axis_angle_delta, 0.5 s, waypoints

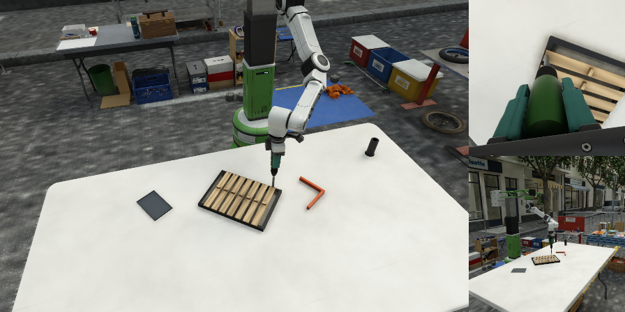R 879 -242 192, 0 0 -100, 98 -18 0, 37. Base. Camera 1681 -601 1032, -71 16 -68, 25 97 -3

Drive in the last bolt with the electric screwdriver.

position: 0.1 0.0 -0.7; rotation: -0.98 -0.15 0.12 0.1; gripper: 0.0
base: 0.0 0.0 0.0
